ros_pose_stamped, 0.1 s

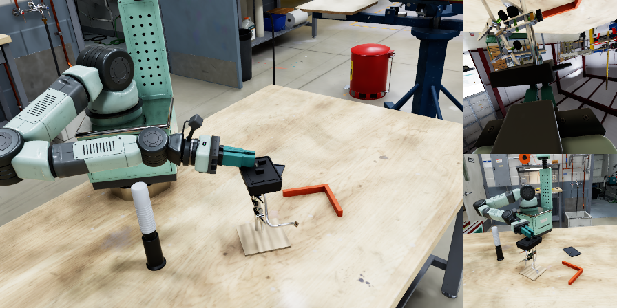R 298 325 220, 8 97 -21, -100 9 1, 11. Camera 1174 269 727, -87 2 -49, 7 99 -9
pose: {position: {x: 0.2979, y: 0.3254, z: 0.2203}, orientation: {x: -0.524, y: 0.576, z: 0.426, w: 0.460}}
gripper: {position: 0.0112}

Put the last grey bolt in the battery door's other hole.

idle: true
